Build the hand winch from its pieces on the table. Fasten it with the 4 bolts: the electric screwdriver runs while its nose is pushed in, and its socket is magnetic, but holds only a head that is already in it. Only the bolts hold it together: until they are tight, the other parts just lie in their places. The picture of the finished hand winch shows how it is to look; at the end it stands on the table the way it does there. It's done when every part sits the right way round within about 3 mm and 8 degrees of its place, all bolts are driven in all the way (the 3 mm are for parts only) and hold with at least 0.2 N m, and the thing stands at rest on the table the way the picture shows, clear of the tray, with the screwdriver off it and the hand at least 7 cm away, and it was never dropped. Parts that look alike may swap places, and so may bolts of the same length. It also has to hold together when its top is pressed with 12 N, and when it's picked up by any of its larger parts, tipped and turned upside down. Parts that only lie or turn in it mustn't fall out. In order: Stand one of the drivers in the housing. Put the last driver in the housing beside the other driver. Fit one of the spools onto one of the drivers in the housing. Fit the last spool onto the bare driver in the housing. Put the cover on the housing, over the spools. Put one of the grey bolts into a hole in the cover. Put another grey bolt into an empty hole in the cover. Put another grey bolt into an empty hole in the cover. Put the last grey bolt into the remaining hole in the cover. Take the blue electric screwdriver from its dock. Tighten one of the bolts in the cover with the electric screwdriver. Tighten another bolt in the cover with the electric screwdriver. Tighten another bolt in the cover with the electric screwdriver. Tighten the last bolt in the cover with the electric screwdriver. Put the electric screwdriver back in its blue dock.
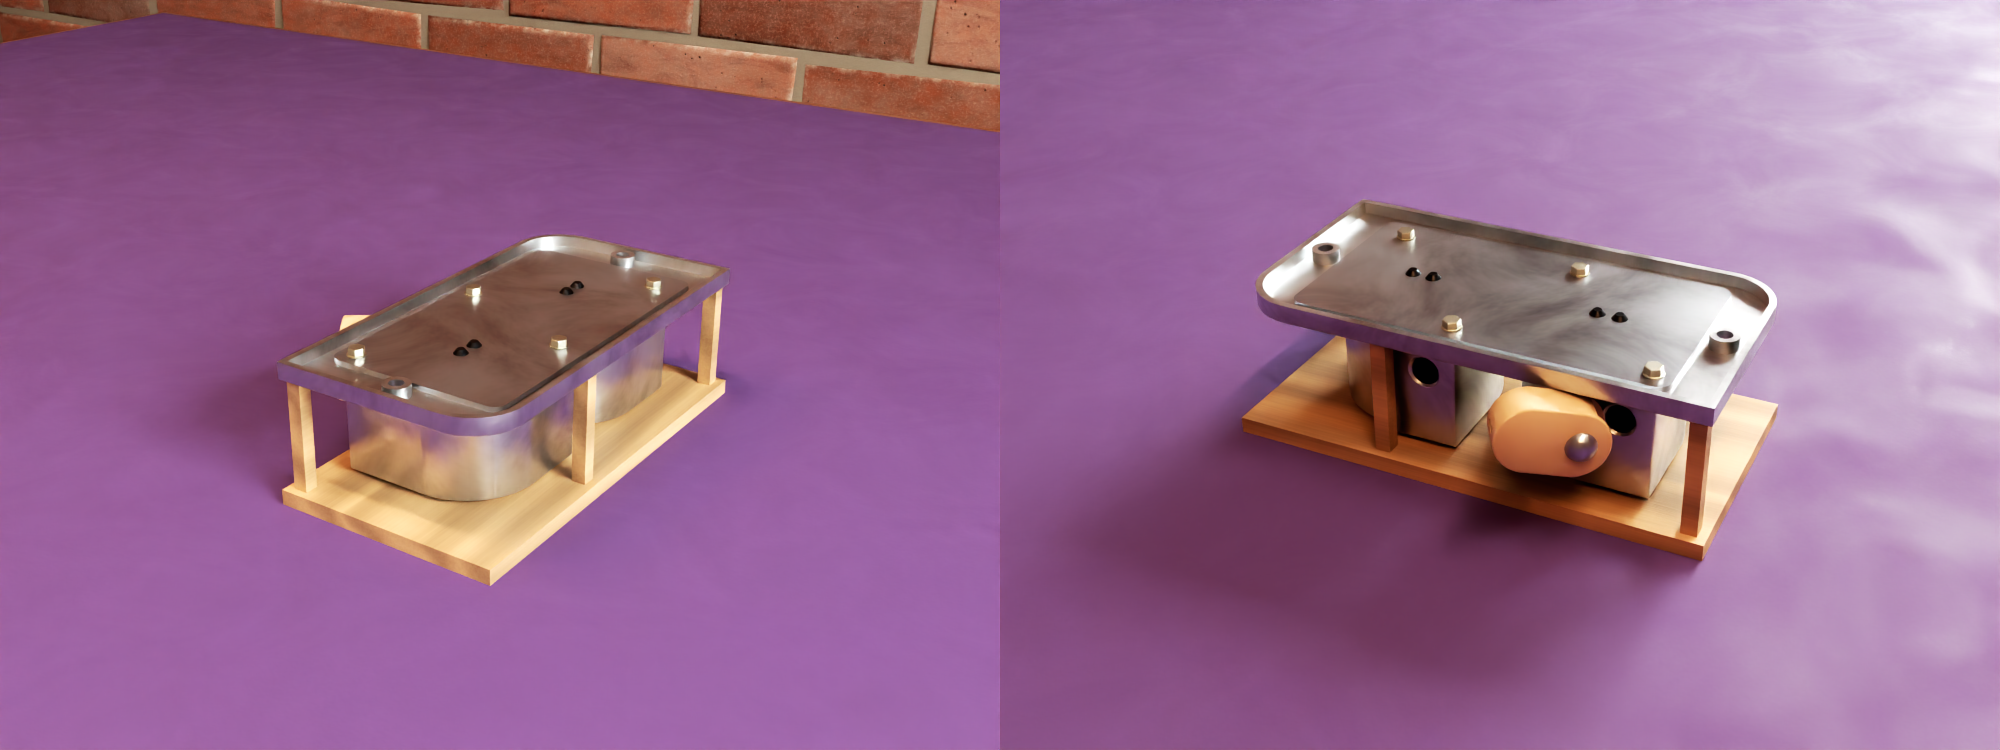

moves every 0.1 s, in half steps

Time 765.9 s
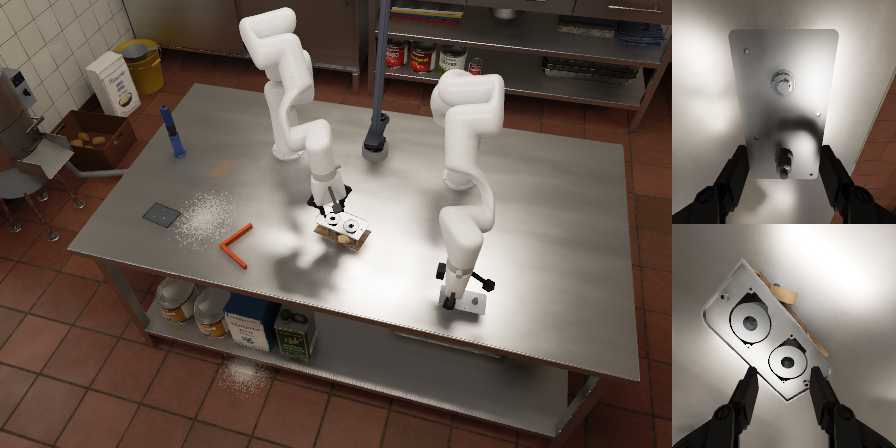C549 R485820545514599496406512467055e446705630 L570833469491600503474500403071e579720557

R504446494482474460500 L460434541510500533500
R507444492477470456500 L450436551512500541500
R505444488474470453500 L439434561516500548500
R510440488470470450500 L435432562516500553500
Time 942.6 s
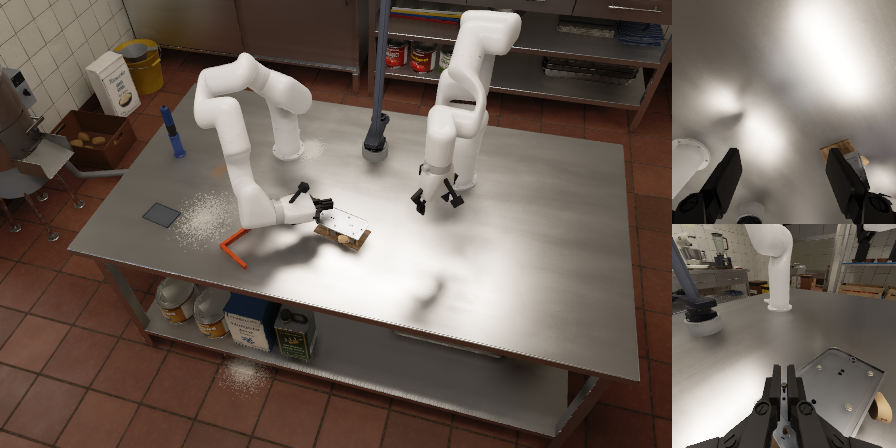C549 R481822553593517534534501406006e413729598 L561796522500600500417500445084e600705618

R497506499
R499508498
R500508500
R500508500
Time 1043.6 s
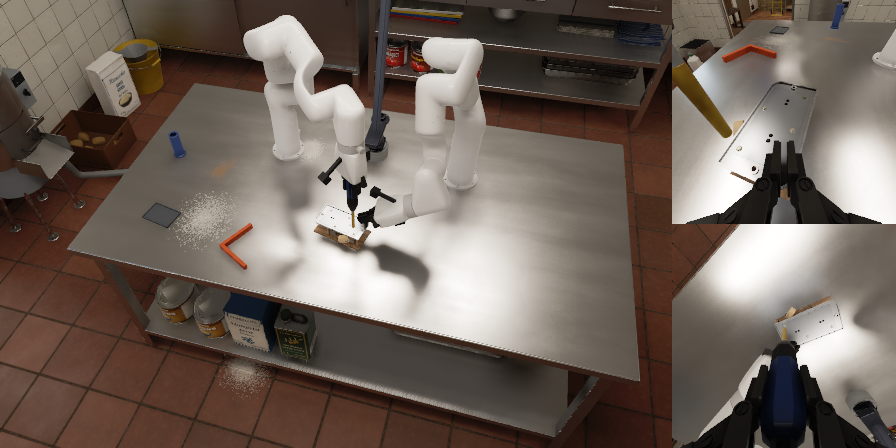C549 R501779526500600498443502582032e449708621 L508826539413547516518500598006e569710589

R496494502 L501500502
R490486507 L503496501
R477476516500502500500 L504486500
R463470528500504500500 L504474498
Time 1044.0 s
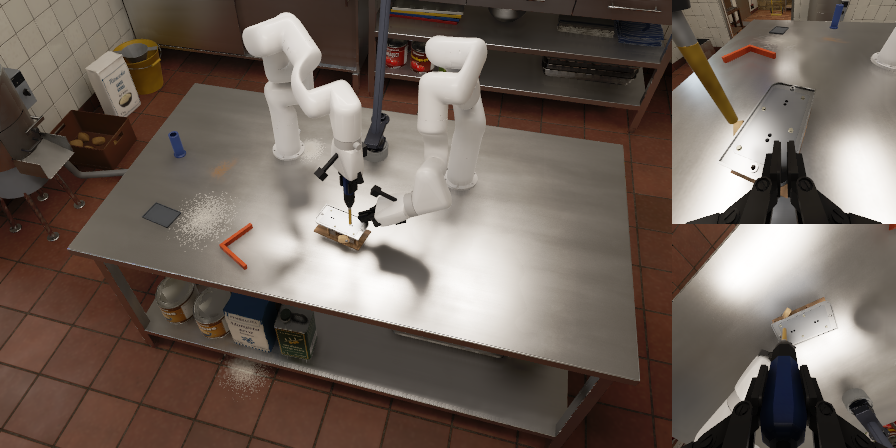C549 R498776529500600498443502582032e448707623 L508824539413548516518500598006e572709590

R446468539500506500500 L502458499
R433468550500508500500 L501448502
R420470554500510500500 L500434500500500500540
R413474558500510500500 L497424504502500499540
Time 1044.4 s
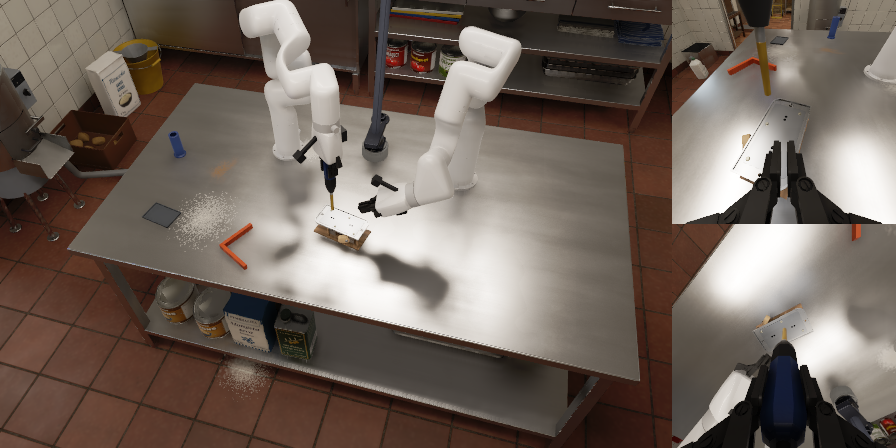C549 R482769540500600497449503586032e445704639 L509811540413547516518500598006e594704588

R409480560503510501500 L496420500501500497540
R409480560503510501500 L495424498499500498540
R409480560500510500500 L496432497498500501537
R409480563500510500500 L498442501
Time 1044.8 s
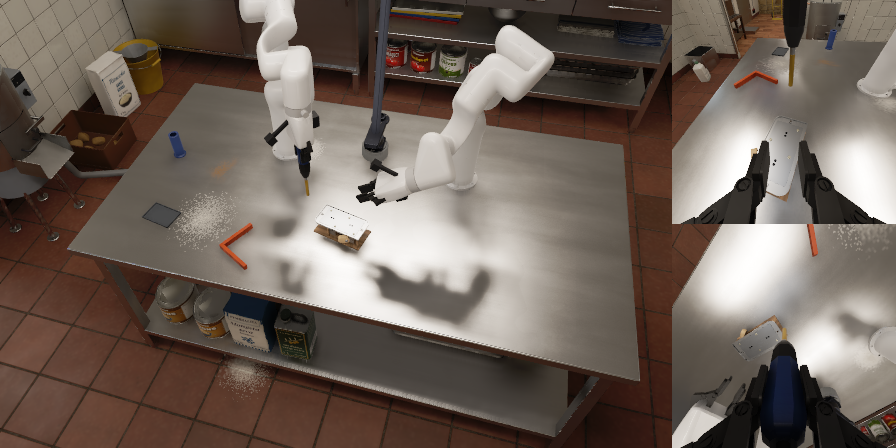C549 R462766553500600497455503589032e443704657 L508796539413547515518500598035e619707589

R411484564503508501500 L498460501
R412486565503508501500 L498482501
R408486565500510500500
R412488561500510500500
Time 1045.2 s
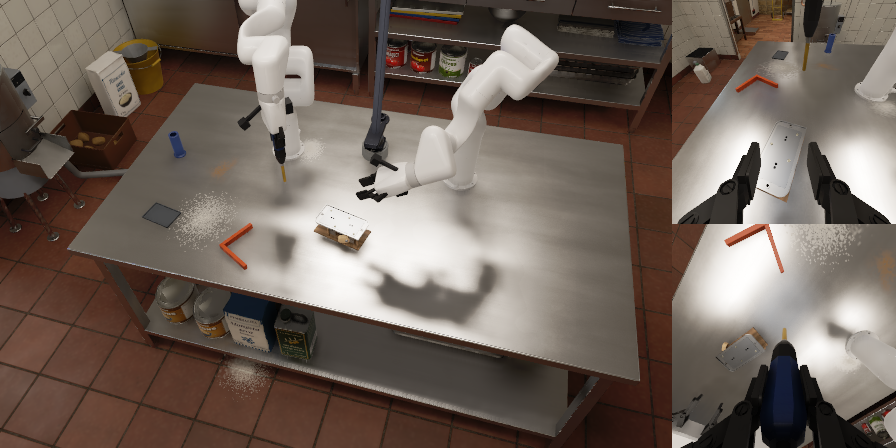C549 R443763567500600497461502592032e443708673 L508792539413547516518500598050e623708591

R413490563501510502500
R413488563501510502500
R411488564500510500500
R409492564500510500500e505524540
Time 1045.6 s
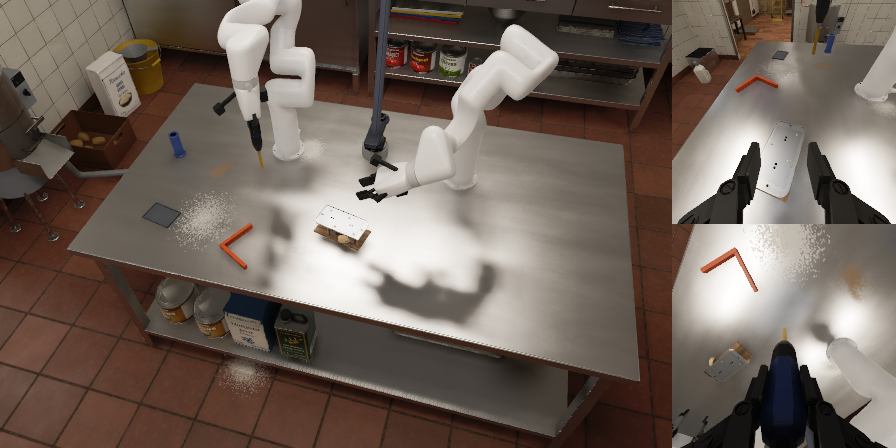C549 R424761581499600497468502595032e445714684 L508792540413547516518500598050e623708591

R412496565503508501500
R411494564503508501500
R411494564500510500500
R408496565500510500500
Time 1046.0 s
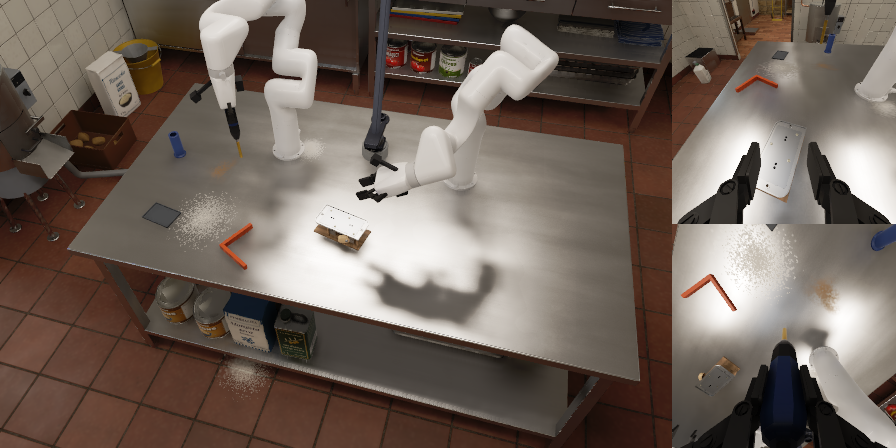C549 R404761595499600498475502597032e447718691 L508792540413547516518500598050e623708591

R409498564501510502500
R411496563501510502500e505506509
R409494564501510502500
R409500564501510502500
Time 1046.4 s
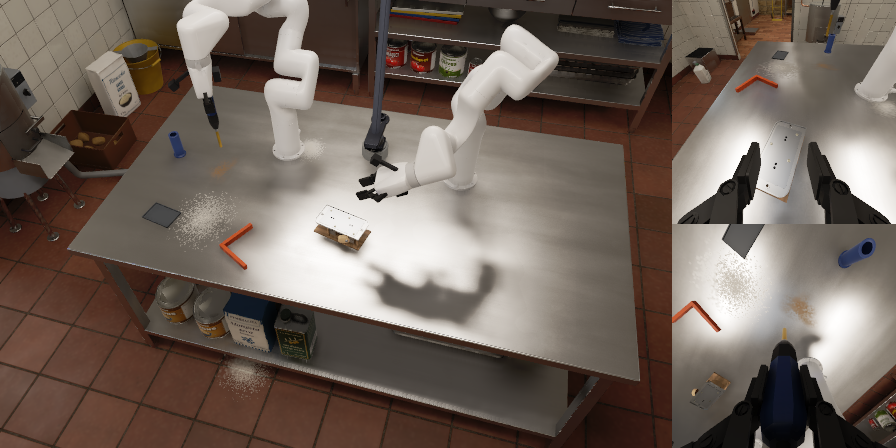C549 R385761609499600498482501598032e449720692 L508792540413547516518500598050e623708591

R408500563500510500500
R409500560500508500500
R409500560501508502500e486488487
R408502563501510502500
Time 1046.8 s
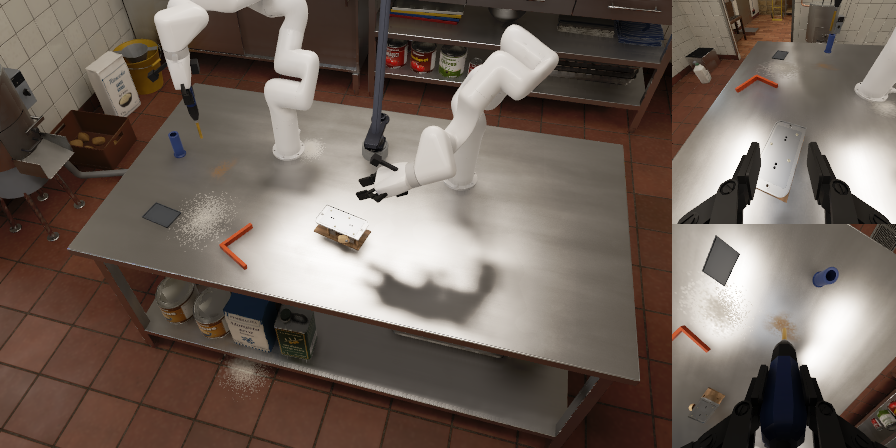C549 R365762623499600498489501599032e448718690 L508792540413547516518500598050e623708591

R409504563501510502500
R409508560501510502500
R413512558501510502500e470484477
R416520556499508503500
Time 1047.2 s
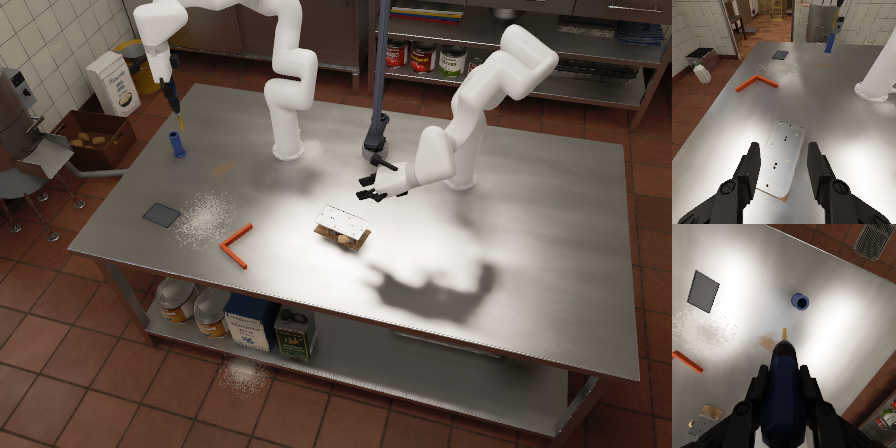C549 R346764636499600499496501600032e442714685 L508792540413547516518500598050e623708591

R426522549499508503500
R440524540501506502500
R456522527501504502500
R473520518
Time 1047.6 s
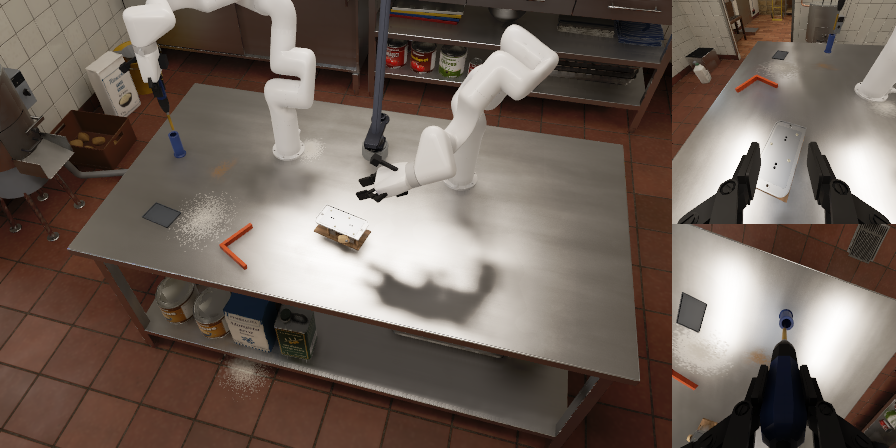C549 R334770645498600499500501600032e437711680 L508792540413547516518500598050e623708591

R486514507
R496506500500500500500
hold
hold
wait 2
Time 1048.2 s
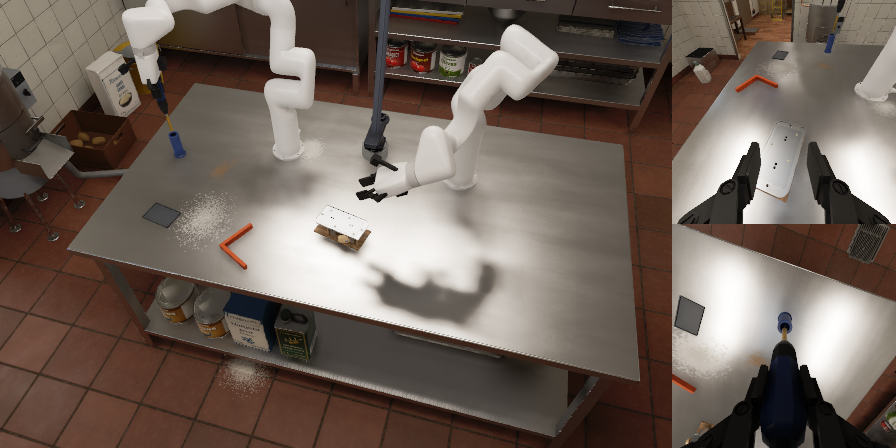C549 R333772645498600499500501600032e436711679 L508792540413547516518500598050e623708591

hold
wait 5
R500502500
R500510500
R501520502
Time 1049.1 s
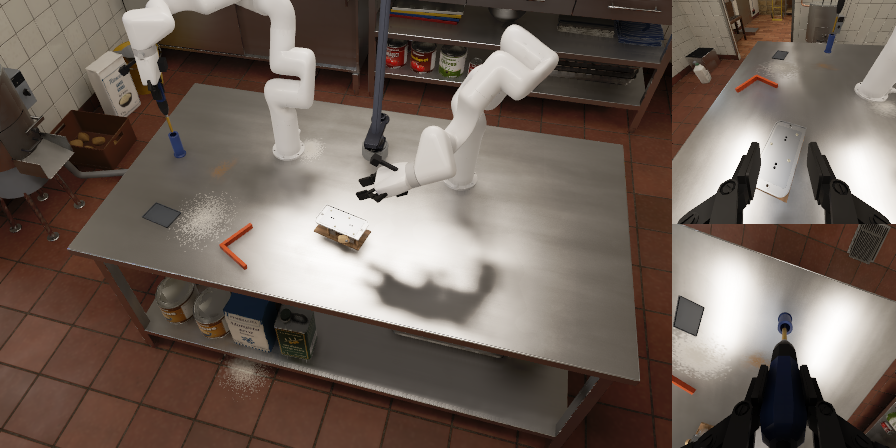C549 R333773645498600499500501600032e436711679 L508792540413547516518500598050e623708591

R501526502
R501534502
R501542502e498504510
R501550502
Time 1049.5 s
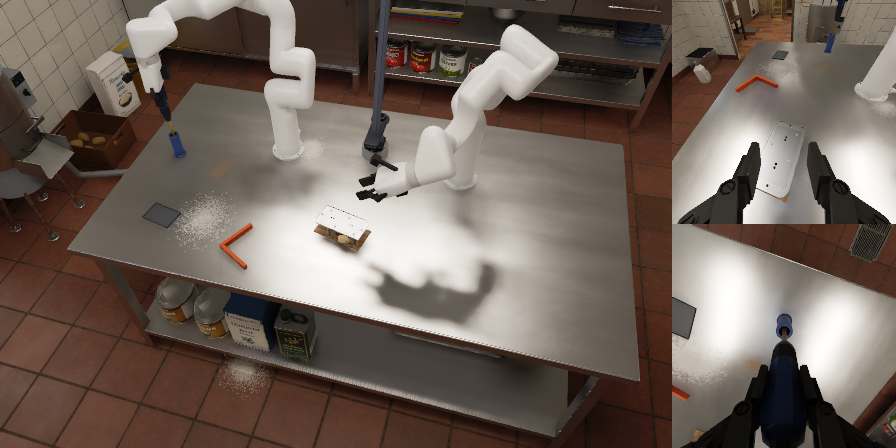C549 R334782646498600499500501600032e436711680 L508792540413547516518500598050e623708591

R501552502
R503552501
R501550502
R499540498
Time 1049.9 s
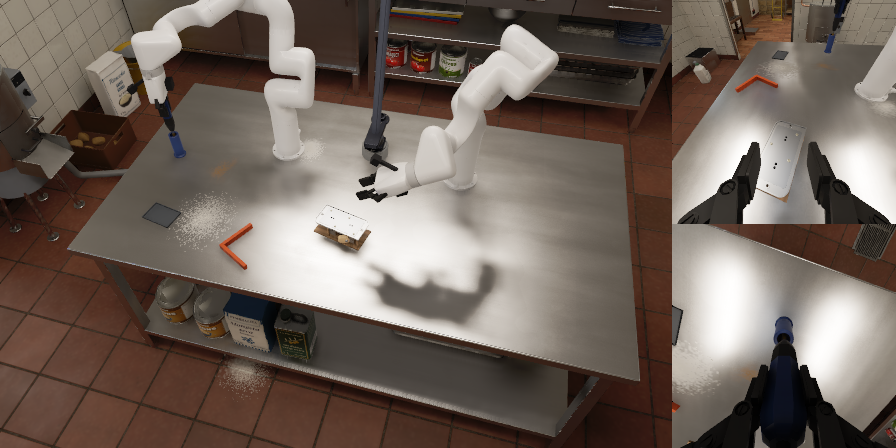C549 R334793646498600499500501600032e435711680 L508792540413547516518500598050e623708591

R499532498
R500520500
hold
hold
hold
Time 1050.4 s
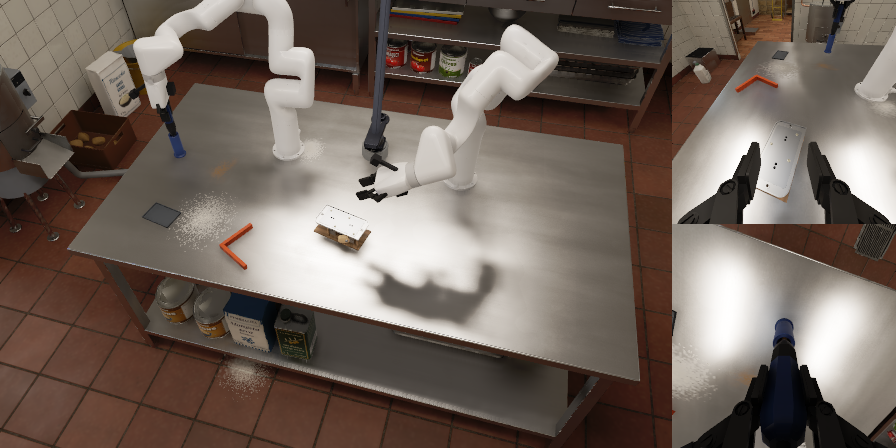C549 R334797646498600499500501600032e434711679 L508792540413547516518500598050e623708591

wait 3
R499500498
Re498504505
R500502500
R499504503
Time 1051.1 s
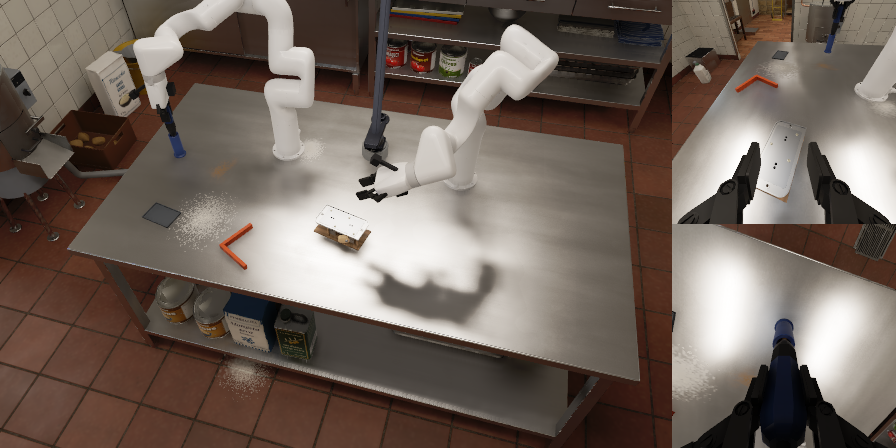C549 R333798646498600499500501600032e433711680 L508792540413547516518500598050e623708591

R502506499
R502506499
R500506500
R500506500
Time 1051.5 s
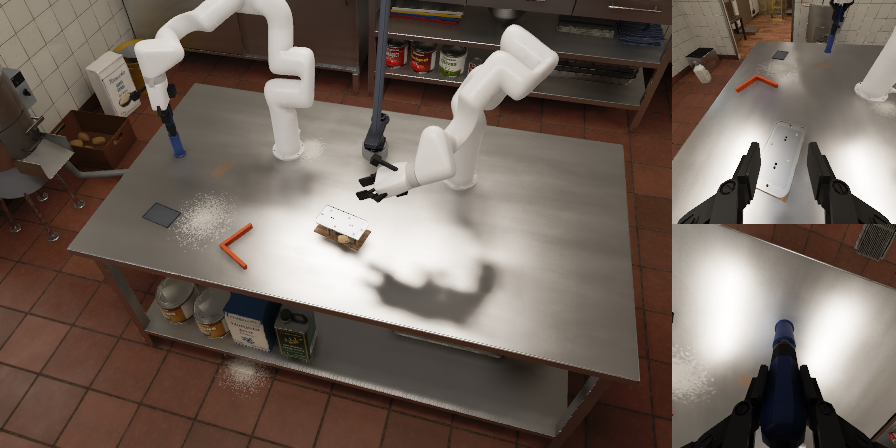C549 R333800646498600498500502600032e433711680 L508792540413547516518500598050e623708591

R500504500
R500504500
R500498500500500500500
hold
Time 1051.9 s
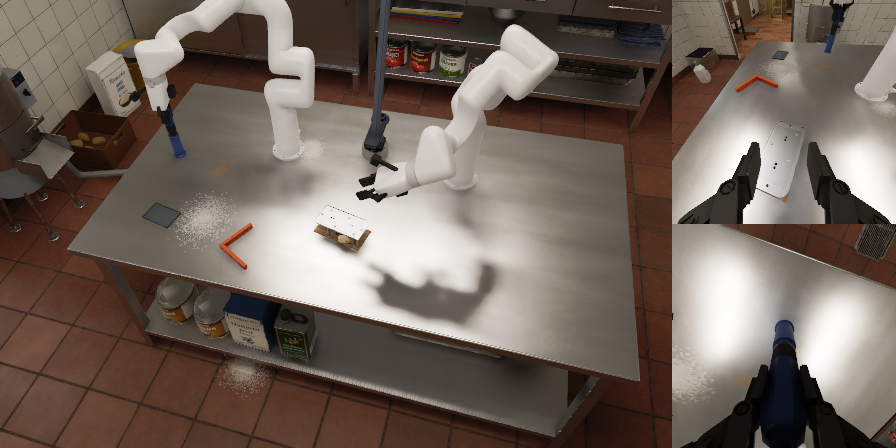C549 R333800646497600499500501600032e433711679 L508792540413547516518500598050e623708591

hold
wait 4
R502500499500500500520
hold
hold
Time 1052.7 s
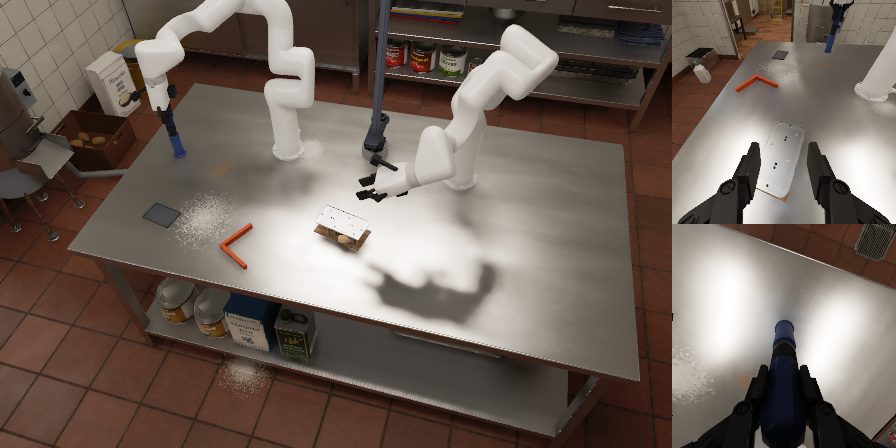C549 R334800645497600499500501600034e433711679 L508792540413547516518500598050e623708591

hold
hold
hold
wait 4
R500498500
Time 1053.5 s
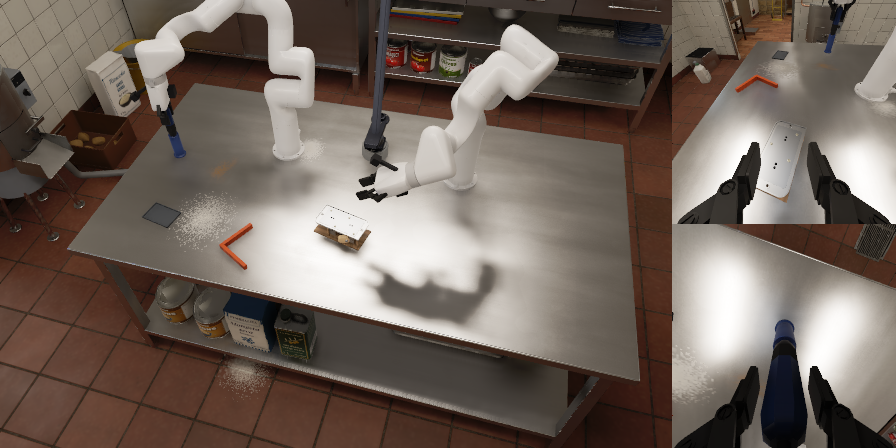C549 R334800645498600499500501600052e433711679 L508792540413547516518500598050e623708591

R500494500
R500484500
R501472502
R501460502
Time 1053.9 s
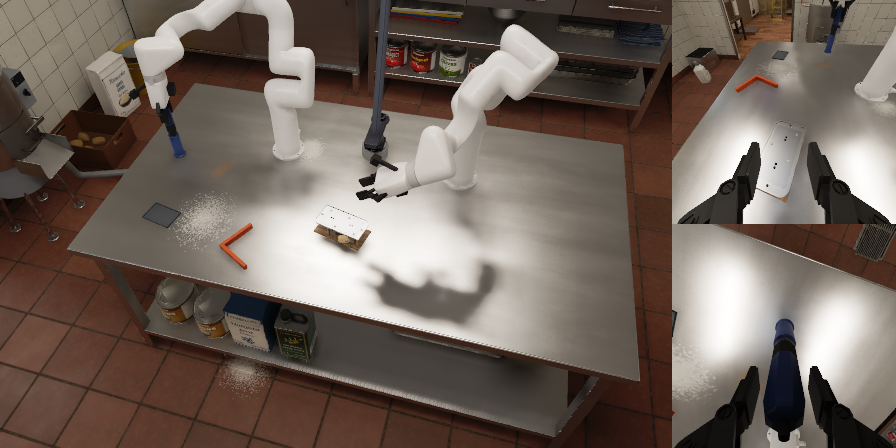C549 R334796646497600499500501600052e434711680 L508792540413547516518500598050e623708591

R498450501
R499444498
R500446500
R500448500
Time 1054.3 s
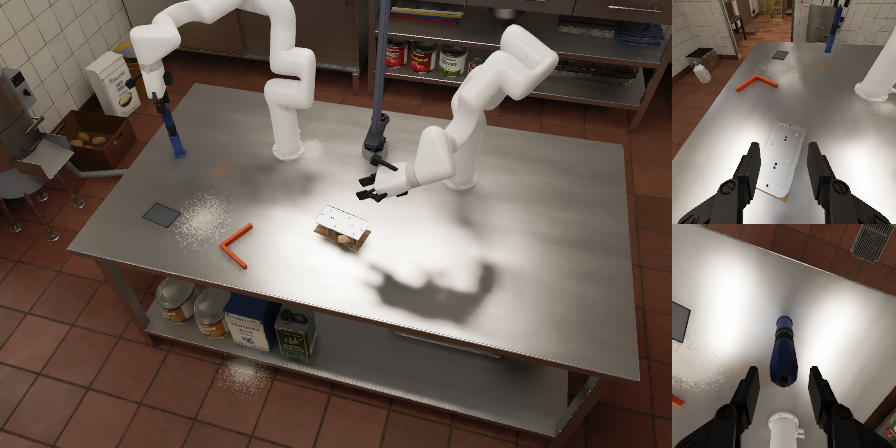C549 R334785646497600499500501600052e436711680 L508792540413547516518500598050e623708591

R499456498e498500501
R500470500
R501486502
R500496500
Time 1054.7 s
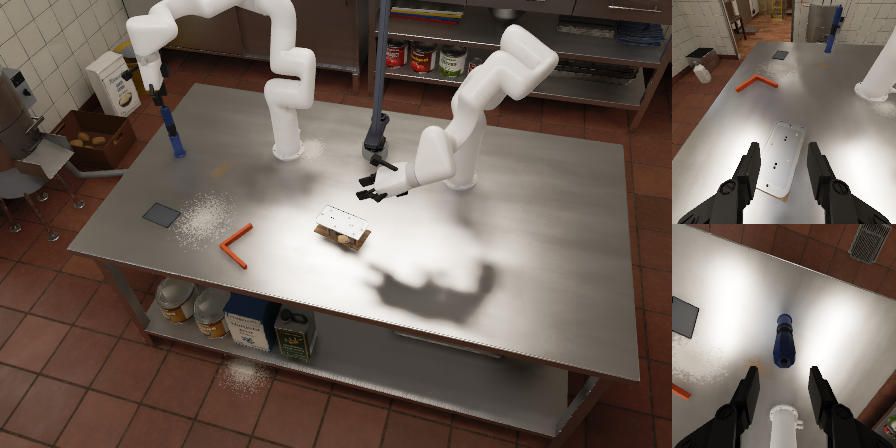C549 R334778645497600499500501600052e437712680 L508792540413547516518500598050e623708591

hold
hold
hold
hold
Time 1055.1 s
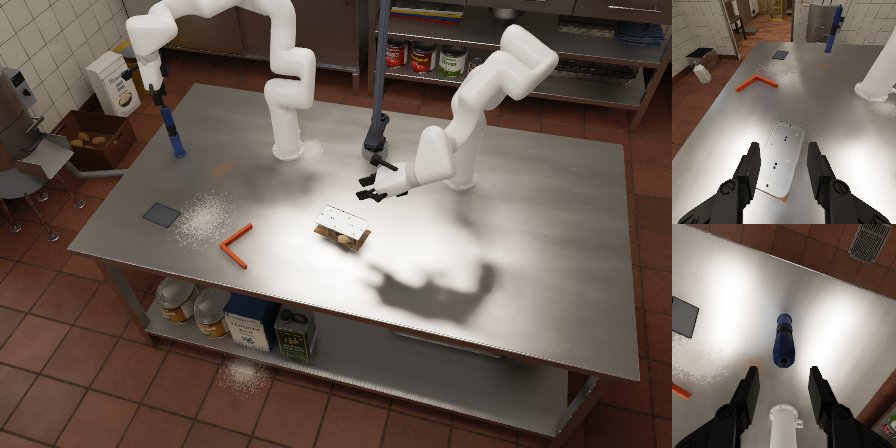C549 R334778646497600499500501600052e436712680 L508792540413547516518500598050e623708591

hold
hold
hold
hold
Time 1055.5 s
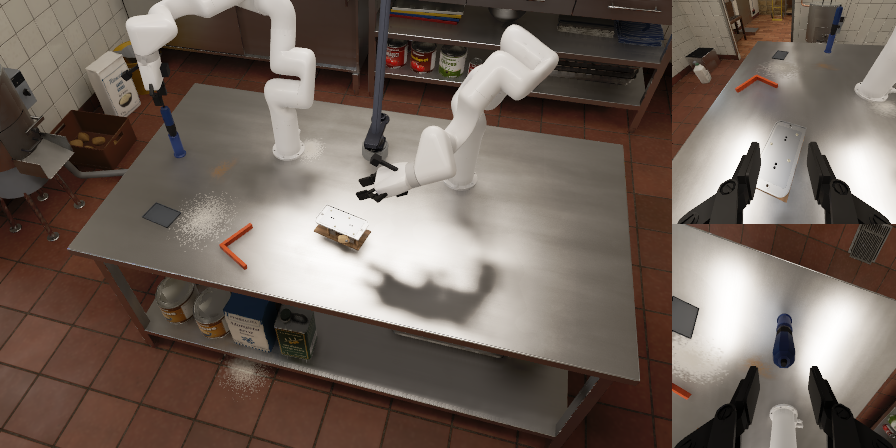C549 R334778646498600499500501600052e436712680 L508792540413547516518500598050e623708591

done
